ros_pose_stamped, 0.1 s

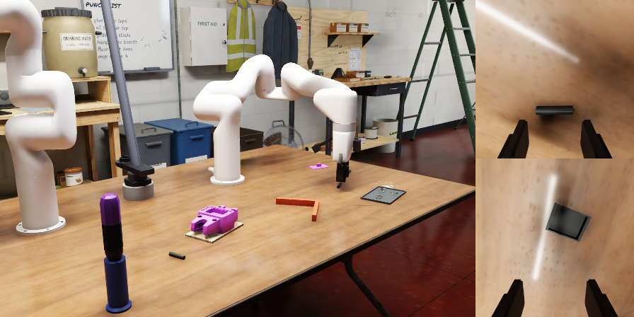R 239 -650 94, 0 1 -100, -98 -19 0, 61. L 392 574 51, 0 1 -100, -46 89 1, 53. Camera 1303 -649 472, -75 62 -24, 64 77 -2
right_pose: {position: {x: 0.2390, y: -0.6495, z: 0.0941}, orientation: {x: -0.772, y: 0.636, z: 0.002, w: 0.002}}
right_gripper: {position: 0.0613}
left_pose: {position: {x: 0.3916, y: 0.5738, z: 0.0506}, orientation: {x: -0.239, y: 0.971, z: 0.004, w: 0.002}}
left_gripper: {position: 0.0530}

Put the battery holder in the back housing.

right_pose: {position: {x: 0.2288, y: -0.6975, z: 0.0751}, orientation: {x: -0.682, y: 0.731, z: -0.001, w: -0.001}}
left_pose: {position: {x: 0.3914, y: 0.5739, z: 0.0506}, orientation: {x: -0.239, y: 0.971, z: 0.004, w: 0.002}}
